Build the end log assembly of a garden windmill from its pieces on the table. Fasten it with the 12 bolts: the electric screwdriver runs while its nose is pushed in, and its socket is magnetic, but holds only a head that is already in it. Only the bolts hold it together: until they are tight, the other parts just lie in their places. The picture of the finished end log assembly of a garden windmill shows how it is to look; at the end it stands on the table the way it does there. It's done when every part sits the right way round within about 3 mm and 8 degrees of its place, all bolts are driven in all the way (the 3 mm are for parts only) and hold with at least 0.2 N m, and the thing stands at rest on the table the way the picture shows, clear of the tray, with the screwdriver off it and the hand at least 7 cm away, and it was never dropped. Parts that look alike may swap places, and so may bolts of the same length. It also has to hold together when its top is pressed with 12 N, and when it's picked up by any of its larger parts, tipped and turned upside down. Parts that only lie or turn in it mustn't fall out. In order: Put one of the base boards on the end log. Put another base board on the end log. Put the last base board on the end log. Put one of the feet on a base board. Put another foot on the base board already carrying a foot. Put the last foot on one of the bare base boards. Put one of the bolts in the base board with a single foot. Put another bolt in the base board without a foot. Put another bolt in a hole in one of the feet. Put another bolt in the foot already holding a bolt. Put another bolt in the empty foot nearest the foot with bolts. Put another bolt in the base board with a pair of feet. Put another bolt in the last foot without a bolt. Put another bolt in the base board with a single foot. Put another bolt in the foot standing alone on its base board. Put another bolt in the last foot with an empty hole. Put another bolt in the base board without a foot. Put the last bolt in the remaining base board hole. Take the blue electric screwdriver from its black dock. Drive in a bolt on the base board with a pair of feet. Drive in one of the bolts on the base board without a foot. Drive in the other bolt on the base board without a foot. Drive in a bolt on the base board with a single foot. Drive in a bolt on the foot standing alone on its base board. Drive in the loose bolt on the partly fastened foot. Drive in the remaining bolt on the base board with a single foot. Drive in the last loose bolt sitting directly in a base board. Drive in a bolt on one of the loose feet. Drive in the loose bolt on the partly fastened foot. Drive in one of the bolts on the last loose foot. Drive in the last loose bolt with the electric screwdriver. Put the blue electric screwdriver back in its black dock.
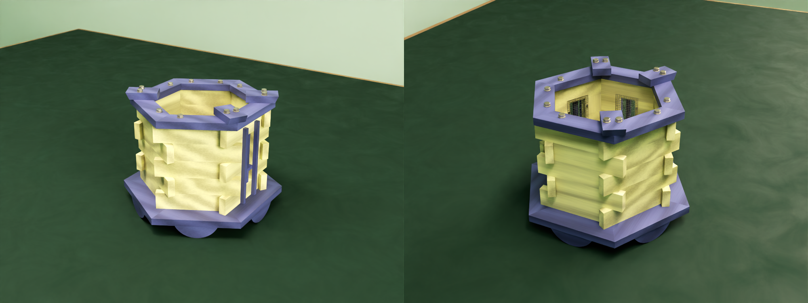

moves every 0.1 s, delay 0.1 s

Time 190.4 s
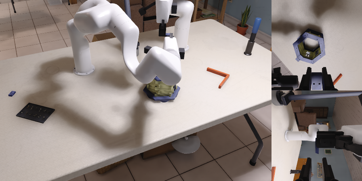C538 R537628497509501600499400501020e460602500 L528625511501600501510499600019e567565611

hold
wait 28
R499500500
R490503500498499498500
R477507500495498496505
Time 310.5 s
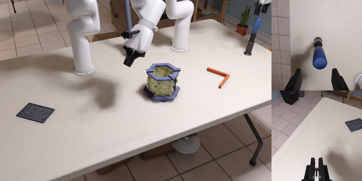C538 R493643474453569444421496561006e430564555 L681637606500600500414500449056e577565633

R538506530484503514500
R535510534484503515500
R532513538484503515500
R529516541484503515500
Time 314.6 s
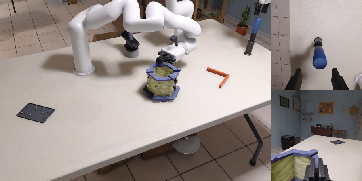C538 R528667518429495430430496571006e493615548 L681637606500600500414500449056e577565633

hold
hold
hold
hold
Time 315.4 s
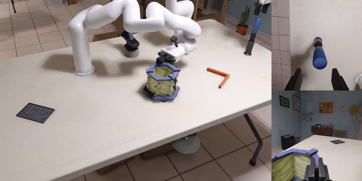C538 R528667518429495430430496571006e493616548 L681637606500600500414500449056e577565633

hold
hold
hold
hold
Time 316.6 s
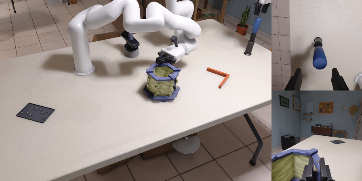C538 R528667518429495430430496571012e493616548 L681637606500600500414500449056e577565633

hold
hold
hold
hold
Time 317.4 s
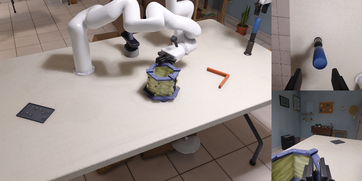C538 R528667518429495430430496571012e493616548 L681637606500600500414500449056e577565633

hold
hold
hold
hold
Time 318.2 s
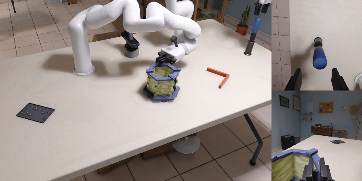C538 R528667518429495430430496571012e493616548 L681637606500600500414500449056e577565633

hold
hold
hold
hold
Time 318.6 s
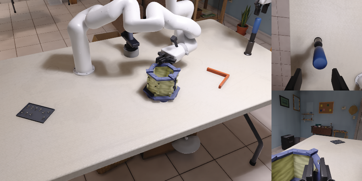C538 R528667518429495430430496571012e493616548 L681637606500600500414500449056e577565633

hold
hold
hold
hold
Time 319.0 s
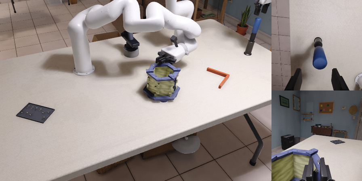C538 R528667518429495430430496571012e493616548 L681637606500600500414500449056e577565633

hold
hold
hold
hold
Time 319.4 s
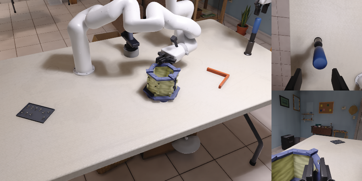C538 R528667518429495430430496571012e493616548 L681637606500600500414500449056e577565633

hold
hold
hold
hold
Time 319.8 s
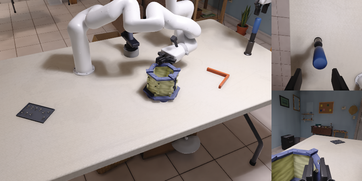C538 R528667518429495430430496571012e493616548 L681637606500600500414500449056e577565633

R500497500
R500487500
R496478499502499498500e492481493
R485475494506499495500
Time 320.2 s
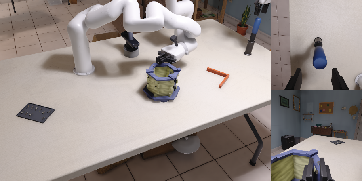C538 R528666518429495429430495571012e492615548 L681637606500600500414500449056e577565633

R473478488510499492500
R465481485513499489500
R461482485515499487500
R458483484515499487500
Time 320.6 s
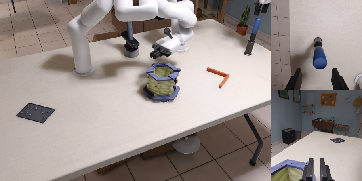C538 R519656514431511428427494569012e481595539 L681637606500600500414500449056e578565632

R458484484516499487500
R456483484517498486500
R457486485516498486500
R456489484516498486500
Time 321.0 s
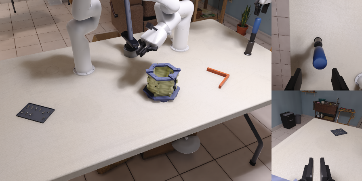C538 R501650507438539432425493565012e452572540 L681637606500600500414500449056e578565632

R454491480516499486500
R454493480516498485500
R454497481516498485500
R455498483516497485500
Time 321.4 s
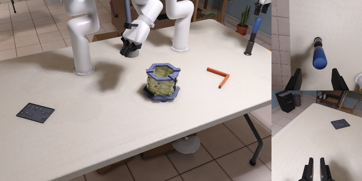C538 R483646500449563442422493562012e422565568 L681637606500600500414500449056e578565632

R454500484516497486503
R453499484515497485503
R455500485514497486503
R453500483514497487495
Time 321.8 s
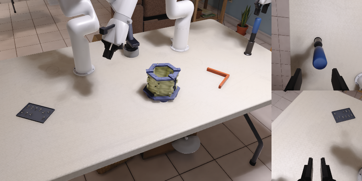C538 R464646493465583456418496557016e402573584 L681637606500600500414500449056e578565632

R453502483512497490500
R452501481509498492500
R451501481507498494505
R450500481505498496500e497505505
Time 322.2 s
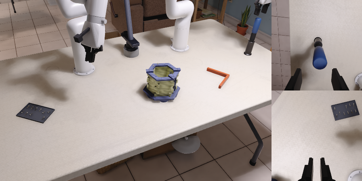C538 R445647486481594470415500553010e394580590 L681637606500600500414500449056e578565632

R450501480503498498500
R451504480
R451510481501498500500
R454518483501498500500e504494494
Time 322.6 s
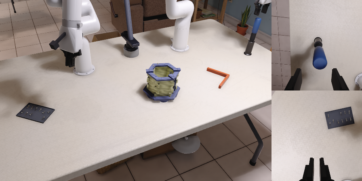C538 R424648478487596475414501551010e394581592 L681637606500600500414500449056e578565632

R457525484501498500500
R462532486501498500500
R465536486501498500500
R466539486
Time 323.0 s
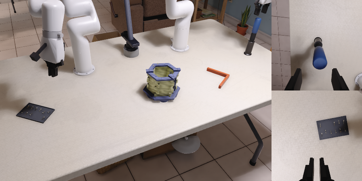C538 R406657471489597477412501548010e396577588 L681637606500600500414500449056e577565633

R465540485501499500500
R465539487501498500500e507483458
R465541488501498500500
R468541488500498499500
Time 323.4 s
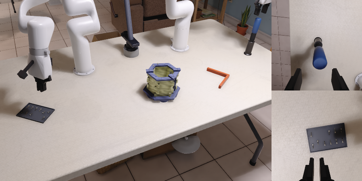C538 R392673465490597480411500546010e400570573 L681637606500600500414500449056e578565632

R472537487500498499500
R475529490e520494448
R481518491499499502500e516498462
R488508494
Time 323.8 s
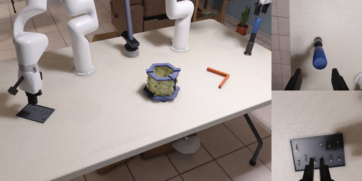C538 R380689461493598482410501544010e406566550 L681637606500600500414500449056e578565632

R496501495
Re505499497
R502500499
hold
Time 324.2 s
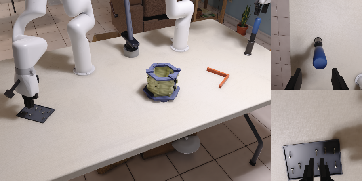C538 R377691460491598481410500543010e408566545 L681637606500600500414500449056e578565632

hold
hold
hold
hold
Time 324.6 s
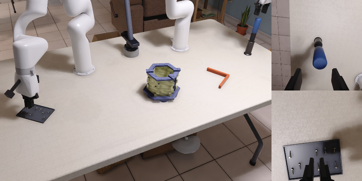C538 R377691460491598481410500543010e408566545 L681637606500600500414500449056e577565633

hold
hold
hold
hold
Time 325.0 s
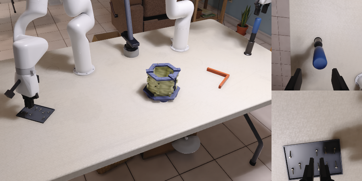C538 R377691460491598481410500543010e409566545 L681637606500600500414500449056e577565633

hold
hold
hold
hold
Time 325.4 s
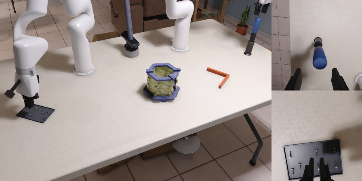C538 R377691460491598481410500543010e409566545 L681637606500600500414500449056e577565633

hold
hold
hold
hold
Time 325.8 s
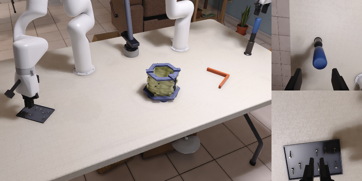C538 R377691460491598481410500543010e409566545 L681637606500600500414500449056e577565633

hold
hold
hold
hold
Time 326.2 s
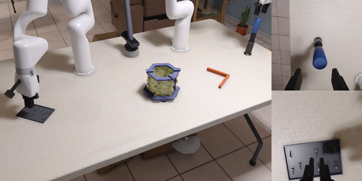C538 R377691460491598481410500543010e408566545 L681637606500600500414500449056e577565633

hold
hold
hold
hold
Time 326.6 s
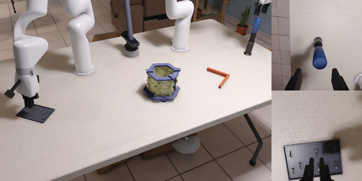C538 R377691460491598481410500543010e408566545 L681637606500600500414500449056e577565633

hold
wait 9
R498503496
R496509491500499500500
R494513488500498500500
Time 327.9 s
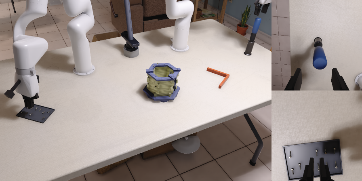C538 R377691459491598481410500543010e408566544 L681637606500600500414500449056e577565633

R494516490
R496514491500499500500
R498512496
R499507498
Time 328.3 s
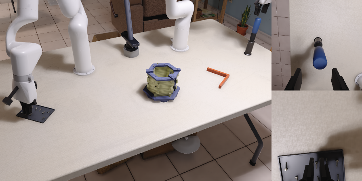C538 R375697455492598481409500541010e396570540 L681637606500600500414500449056e578565632

R500504500
hold
hold
hold
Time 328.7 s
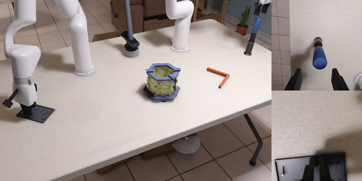C538 R375699454492598481409500541010e394571539 L681637606500600500414500449056e577565633

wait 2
R501502500
R501503500
R500504500
R499503500
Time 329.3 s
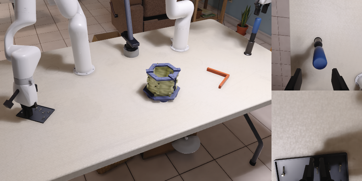C538 R375700454492598481409500541010e394571538 L681637606500600500414500449056e577565633

R500503501
R500502500
R500503501
R500504500
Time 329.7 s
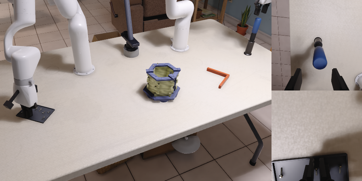C538 R375701455492598481409500541010e393571538 L681637606500600500414500449056e577565633

R500500500
hold
hold
hold
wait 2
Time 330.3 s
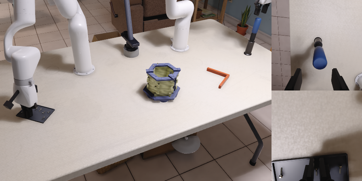C538 R375701455492598481409500541010e393572538 L681637606500600500414500449056e577565633

R500500500500500500495
R500500500500499500495
R500500500500499500495
R500500500500500500490
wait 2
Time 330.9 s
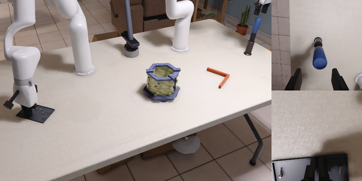C538 R375701455492598481409500541007e393572538 L681637606500600500414500449056e577565633

R500500500
hold
hold
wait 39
R500493500
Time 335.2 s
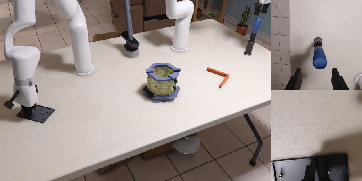C538 R375701455492598481409500541006e393572538 L681637606500600500414500449056e577565633

R500482499
R507472497499500500500
R519471495
R526474494499500500500
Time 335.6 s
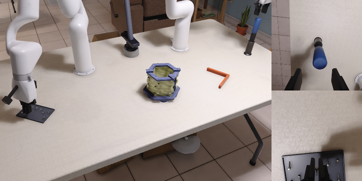C538 R377693454492598480409501541006e398569541 L681637606500600500414500449056e577565633

R523480494e536492503
R521488496500501500500
R519487495
R521485494
